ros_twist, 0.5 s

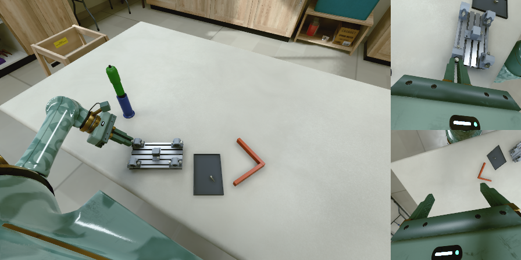R 369 -183 467, 1 0 -100, 0 100 0, 110. L 347 436 44, 33 -60 -72, -87 -49 1, 8. Base. Camera 131 38 606, 53 31 -79, 50 -87 0

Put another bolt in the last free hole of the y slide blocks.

right_twist: {linear: {x: 0.000, y: 0.000, z: 0.000}, angular: {x: 0.00, y: 0.00, z: 0.00}}
right_gripper: {position: 0.110}
left_twist: {linear: {x: -0.001, y: -0.003, z: -0.008}, angular: {x: 0.00, y: 0.00, z: 0.00}}
left_gripper: {position: 0.000}
cmd_vel: {linear: {x: 0.000, y: 0.000}, angular: {z: 0.000}}
